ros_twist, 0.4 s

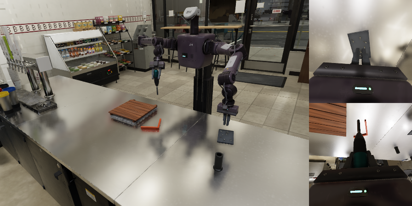R 542 13 318, 49 29 -82, -50 86 1, 36. L 492 572 121, -1 0 -100, 20 -98 -1, 7. Base. Camera 1480 1050 751, -60 -68 -42, -73 68 -6

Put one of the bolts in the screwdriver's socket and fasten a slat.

right_twist: {linear: {x: 0.000, y: 0.014, z: 0.000}, angular: {x: -0.01, y: 0.00, z: 0.00}}
right_gripper: {position: 0.026}
left_twist: {linear: {x: 0.000, y: 0.011, z: -0.007}, angular: {x: -0.01, y: 0.00, z: 0.00}}
left_gripper: {position: 0.008}
cmd_vel: {linear: {x: -0.001, y: 0.001}, angular: {z: 0.000}}
